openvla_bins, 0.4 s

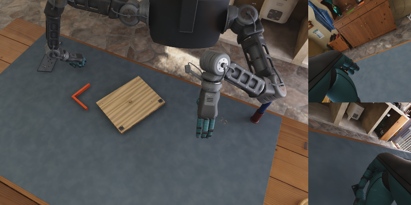R -468 -228 1501, 1 54 84, 92 -33 20, 0, tips 17 38 106, 19 56 107, 6 45 65, -10 42 57. L 166 65 858, 0 54 84, 11 -84 54, 96, tips 15 12 123, 21 -106 124, 4 -106 125, -13 -107 122. Base. Camera 1172, 0 -54 -84

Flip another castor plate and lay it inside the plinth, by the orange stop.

134 134 121 129 130 119 0 128 128 128 128 128 128 128 128 128 128 128 128 128 128 128 128 128 128 255 128 128 128 128 128 128 128 128 128 128 128 128 128 128 128
